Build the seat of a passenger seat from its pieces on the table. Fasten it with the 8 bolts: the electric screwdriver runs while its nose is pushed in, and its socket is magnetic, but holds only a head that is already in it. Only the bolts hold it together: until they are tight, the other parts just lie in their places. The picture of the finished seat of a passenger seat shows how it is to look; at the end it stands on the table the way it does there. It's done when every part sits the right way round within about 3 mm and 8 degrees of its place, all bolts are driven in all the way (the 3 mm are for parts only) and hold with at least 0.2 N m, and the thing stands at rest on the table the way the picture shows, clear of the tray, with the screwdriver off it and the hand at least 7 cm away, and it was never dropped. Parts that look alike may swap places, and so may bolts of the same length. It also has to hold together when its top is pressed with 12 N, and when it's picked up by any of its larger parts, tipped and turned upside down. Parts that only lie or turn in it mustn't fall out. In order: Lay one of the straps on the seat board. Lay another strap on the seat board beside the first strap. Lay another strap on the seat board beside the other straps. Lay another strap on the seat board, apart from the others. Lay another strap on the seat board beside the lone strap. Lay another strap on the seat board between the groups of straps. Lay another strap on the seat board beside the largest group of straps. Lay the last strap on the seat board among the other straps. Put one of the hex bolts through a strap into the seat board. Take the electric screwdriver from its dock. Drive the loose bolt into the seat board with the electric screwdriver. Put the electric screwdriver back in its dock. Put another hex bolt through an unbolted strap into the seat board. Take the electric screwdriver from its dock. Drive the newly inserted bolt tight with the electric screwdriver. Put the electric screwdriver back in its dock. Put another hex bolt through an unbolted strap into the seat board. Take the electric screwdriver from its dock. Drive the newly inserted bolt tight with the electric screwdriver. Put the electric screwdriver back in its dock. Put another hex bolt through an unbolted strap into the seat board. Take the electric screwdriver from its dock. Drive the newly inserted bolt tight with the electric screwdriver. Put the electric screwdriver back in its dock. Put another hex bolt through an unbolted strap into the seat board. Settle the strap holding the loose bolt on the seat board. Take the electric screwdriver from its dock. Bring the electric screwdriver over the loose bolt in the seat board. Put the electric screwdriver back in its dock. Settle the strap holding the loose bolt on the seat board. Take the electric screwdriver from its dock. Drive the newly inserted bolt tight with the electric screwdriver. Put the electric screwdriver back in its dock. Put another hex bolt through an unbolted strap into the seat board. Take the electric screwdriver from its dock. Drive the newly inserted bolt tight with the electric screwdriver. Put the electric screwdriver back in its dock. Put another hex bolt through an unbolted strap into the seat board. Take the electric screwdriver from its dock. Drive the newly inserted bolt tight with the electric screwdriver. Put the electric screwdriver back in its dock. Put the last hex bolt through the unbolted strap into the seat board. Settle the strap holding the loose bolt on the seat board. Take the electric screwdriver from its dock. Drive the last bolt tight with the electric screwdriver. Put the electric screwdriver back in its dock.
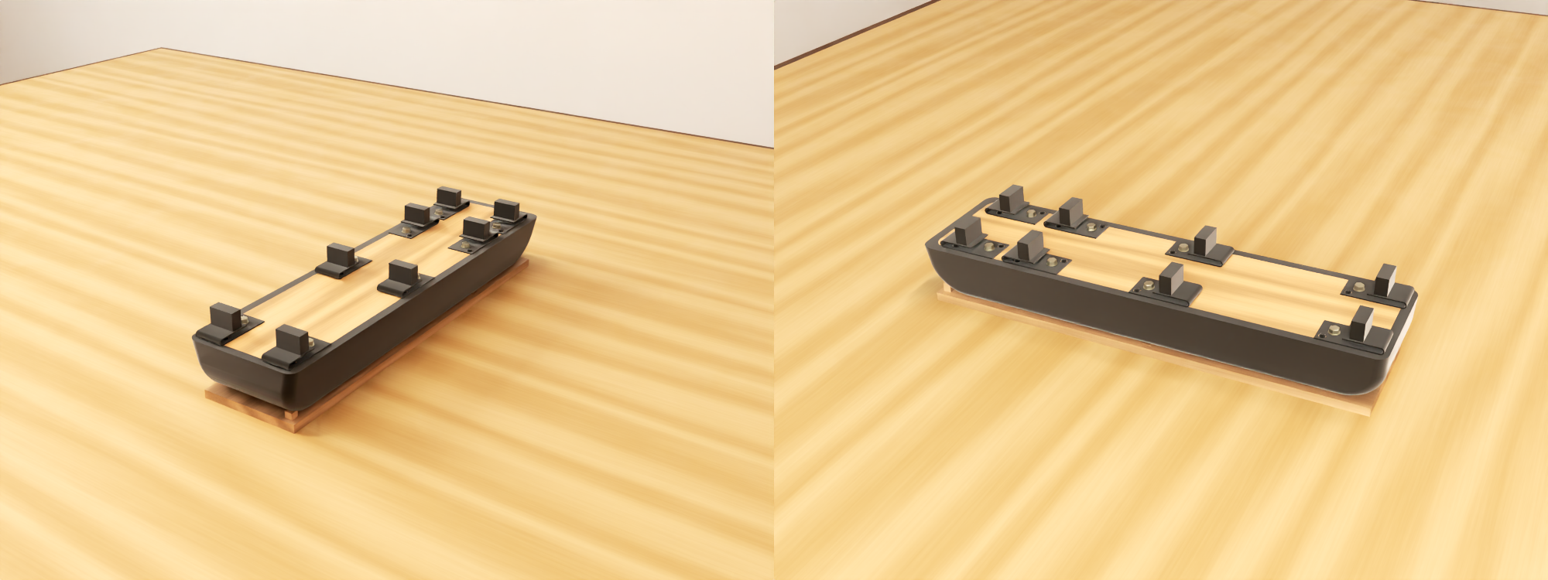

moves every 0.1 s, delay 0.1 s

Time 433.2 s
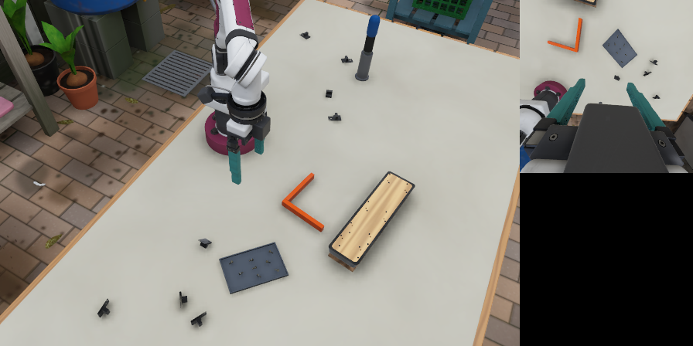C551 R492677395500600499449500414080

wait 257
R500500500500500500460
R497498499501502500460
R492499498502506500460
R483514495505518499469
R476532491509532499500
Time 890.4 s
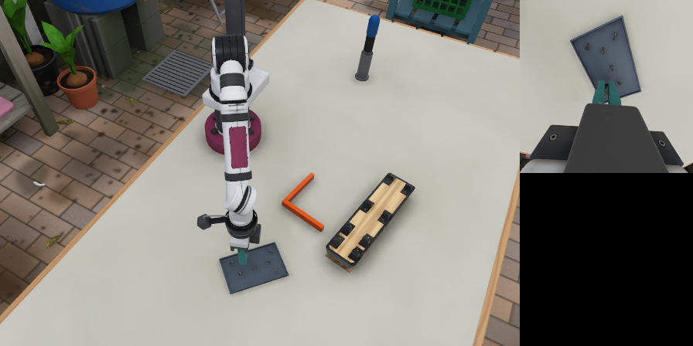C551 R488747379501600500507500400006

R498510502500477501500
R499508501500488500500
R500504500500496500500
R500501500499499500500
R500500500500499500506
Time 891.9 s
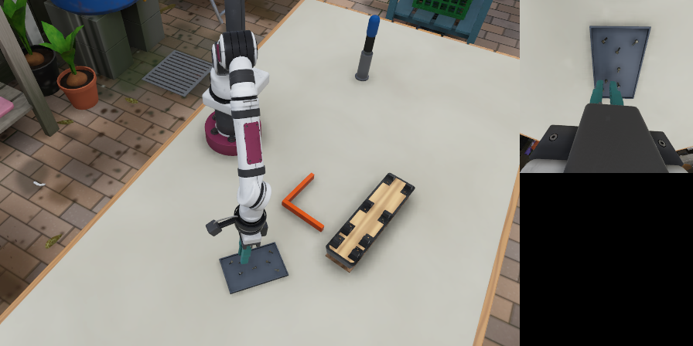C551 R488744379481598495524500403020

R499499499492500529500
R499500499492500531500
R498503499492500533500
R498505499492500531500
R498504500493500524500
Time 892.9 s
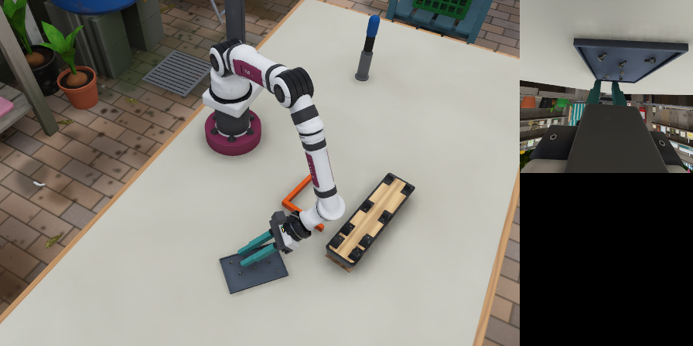C551 R486746379421558481524500403020

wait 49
R500500500500500500497
R500502500
R500504500
R500506500500500500497
R501507500
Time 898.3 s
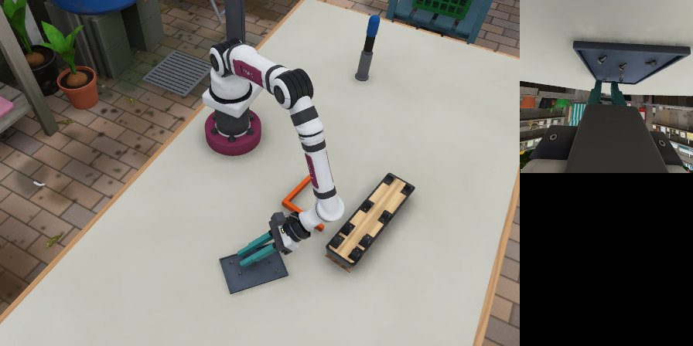C551 R486747379421558481523500403014

R501505500500499500497
R500503500
R500502500500500500500
hold
hold
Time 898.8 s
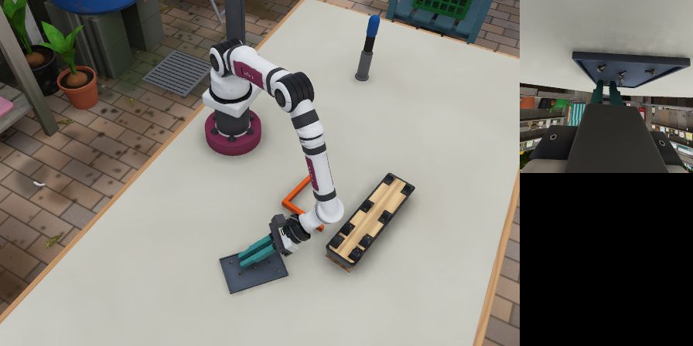C551 R487749379421558480524500403011

hold
hold
hold
hold
hold
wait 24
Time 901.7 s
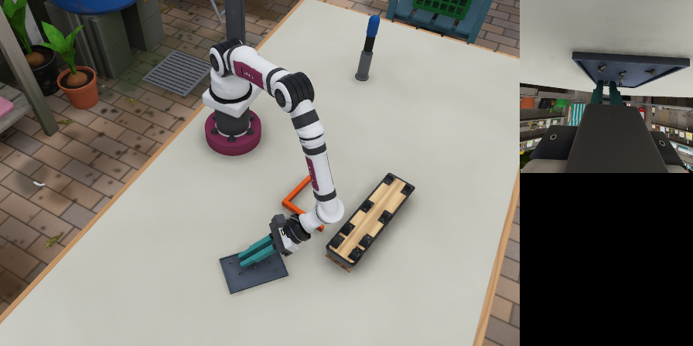C551 R487749379421558480524500403011

hold
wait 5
R500501500500500500497
hold
hold
R500501500500500499497
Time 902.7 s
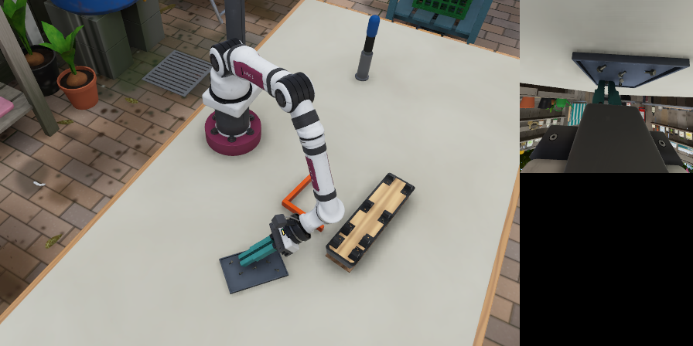C551 R487749379421557480524500403005

hold
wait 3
R499501500500500500508
hold
hold
hold
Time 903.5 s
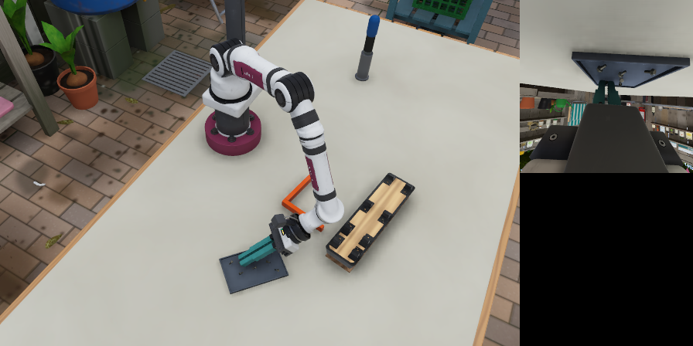C551 R487749379421557480524499403005

R500501500500500500508
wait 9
R500501500501500499505
R500497501
R501491501500500500500
R512485506500499498500
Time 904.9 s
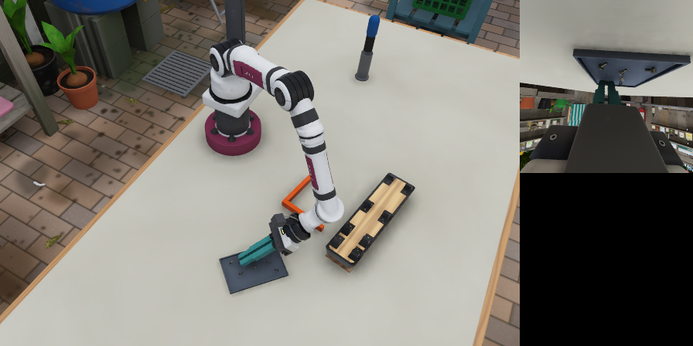C551 R487746380421558480524500403005

R528481514500496494500
R539482518500494489500
R544485518501492486500
R547488518502491483500
R549490520503491482500
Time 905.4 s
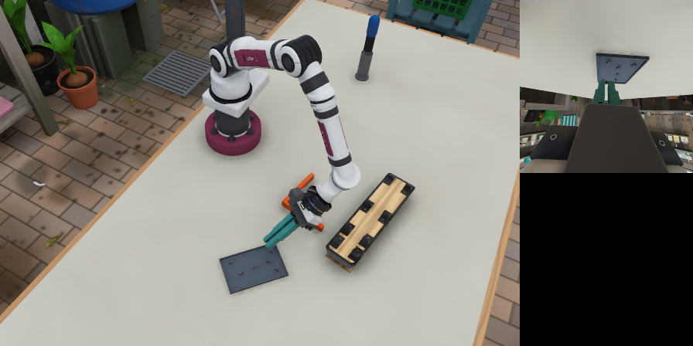C551 R508738388438573470536493407005

R549491521505491482500
R547492520506490482500
R545492520507490481500
R545491520509490481500
R547491520510490482500
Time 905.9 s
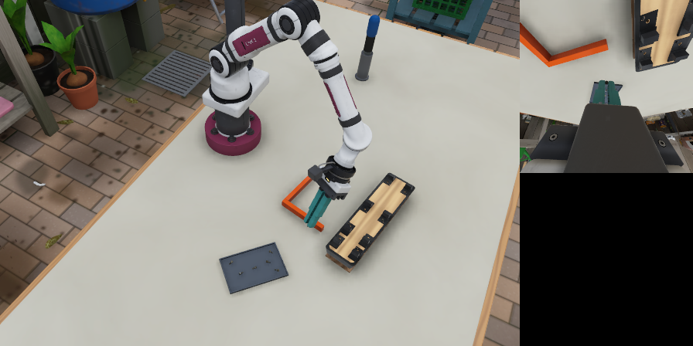C551 R533733399471591471550488414005

R548493520511490483500
R549494521512490484500
R550494521513490484500
R550494520514490485500
R549495520515490486500
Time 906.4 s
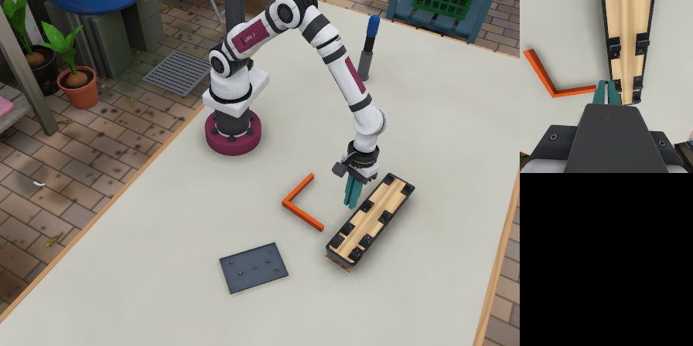C551 R563730411504600492563491423005

R549498521516490487500
R549500522516491488500
R548503521515491490500
R546508519514492492500
R537511515511494494500
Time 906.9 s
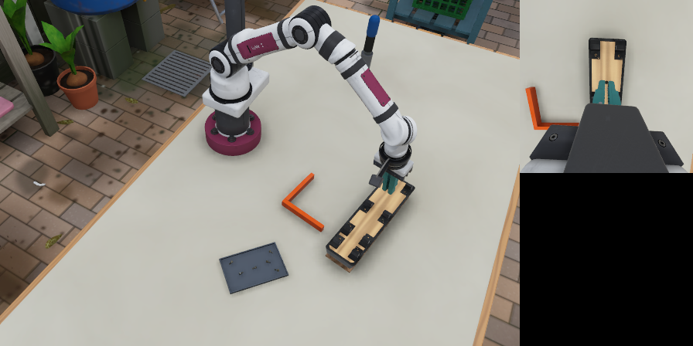C551 R588732421519596520574500433005

R527513512506497495500
R517512508503499497500
R509510503
R503507500
hold
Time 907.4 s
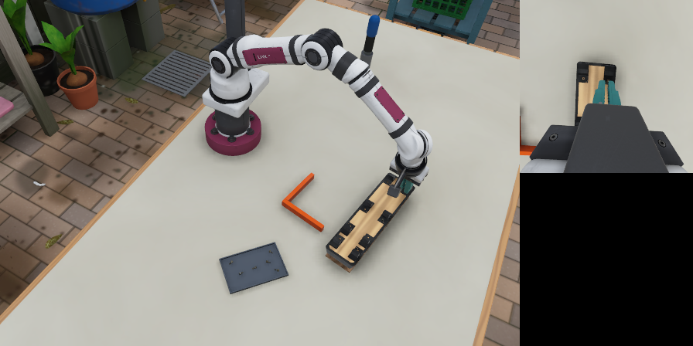C551 R594737424522594525575500434005

hold
hold
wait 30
R501501500
R503503500
R503504501
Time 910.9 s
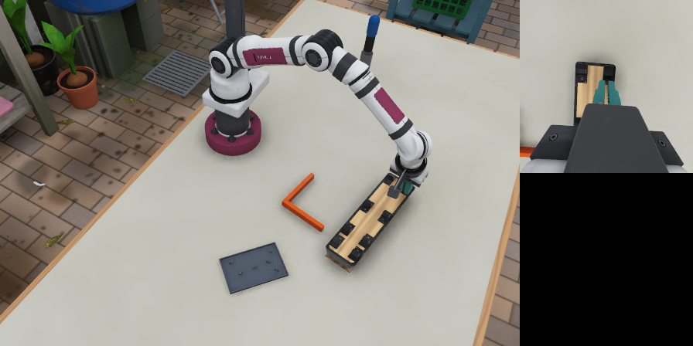C551 R595737424522594525575500434005

R501503500
R501502500
R501502500
R500503500
hold
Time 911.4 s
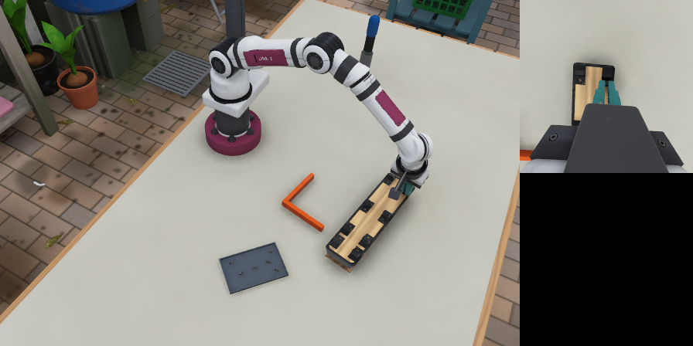C551 R595739424522594525575500434005

R499502499
R499502499
R500502499
hold
hold
